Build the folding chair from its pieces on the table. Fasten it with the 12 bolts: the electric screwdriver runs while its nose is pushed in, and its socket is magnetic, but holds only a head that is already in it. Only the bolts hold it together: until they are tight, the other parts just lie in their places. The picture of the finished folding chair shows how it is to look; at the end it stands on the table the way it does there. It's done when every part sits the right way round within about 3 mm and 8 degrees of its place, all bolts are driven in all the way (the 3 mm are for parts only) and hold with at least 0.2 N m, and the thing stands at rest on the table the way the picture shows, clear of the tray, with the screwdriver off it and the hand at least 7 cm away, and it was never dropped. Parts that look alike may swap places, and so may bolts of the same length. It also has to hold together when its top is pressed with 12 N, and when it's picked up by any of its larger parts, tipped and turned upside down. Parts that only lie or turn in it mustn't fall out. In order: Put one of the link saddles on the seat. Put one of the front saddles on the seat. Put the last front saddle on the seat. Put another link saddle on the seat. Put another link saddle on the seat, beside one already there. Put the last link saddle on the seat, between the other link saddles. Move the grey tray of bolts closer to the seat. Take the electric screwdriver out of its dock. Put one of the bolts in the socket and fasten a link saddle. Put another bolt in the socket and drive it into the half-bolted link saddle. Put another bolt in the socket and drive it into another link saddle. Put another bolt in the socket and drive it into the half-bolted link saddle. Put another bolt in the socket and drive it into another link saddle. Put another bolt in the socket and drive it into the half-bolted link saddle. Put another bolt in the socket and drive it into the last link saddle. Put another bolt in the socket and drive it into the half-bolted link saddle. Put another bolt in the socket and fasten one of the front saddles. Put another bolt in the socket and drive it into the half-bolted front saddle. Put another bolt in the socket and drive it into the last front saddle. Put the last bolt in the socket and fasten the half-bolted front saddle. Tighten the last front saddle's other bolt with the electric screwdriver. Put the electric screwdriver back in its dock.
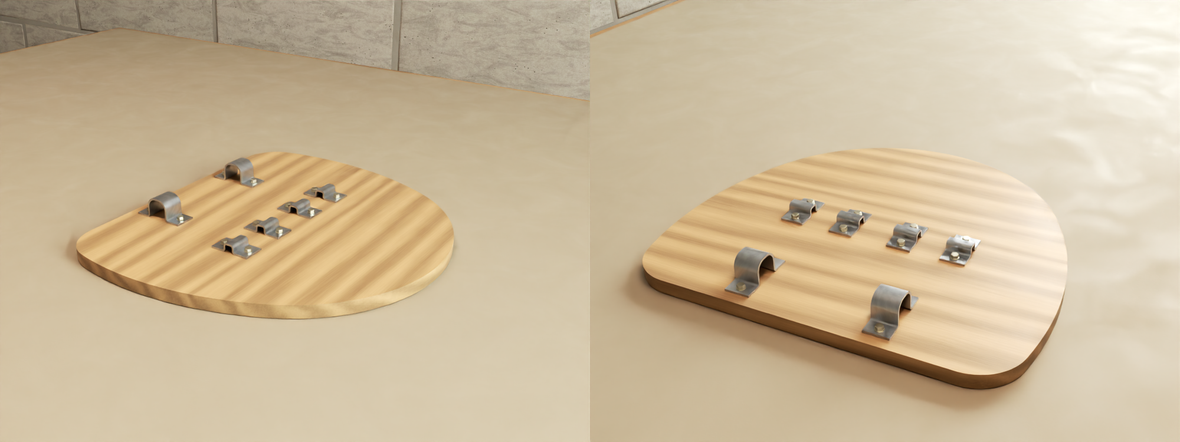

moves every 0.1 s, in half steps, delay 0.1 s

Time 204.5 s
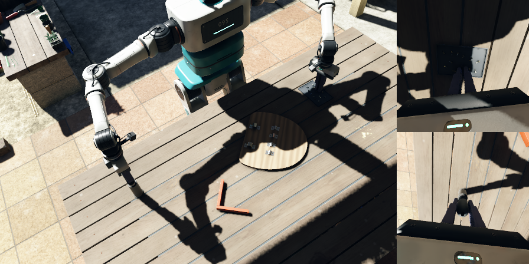C555 R399783399500600501550500414032e379715471 L615821527502600502431500572008e618728596

L502504500
L500506500
hold
L500504500
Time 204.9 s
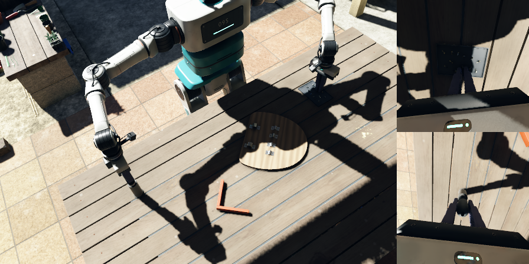C555 R399783399500600501550501414032e379715471 L616822526502600502431500572008e617728595

L500506500
L498506500
L498506500
L498508500
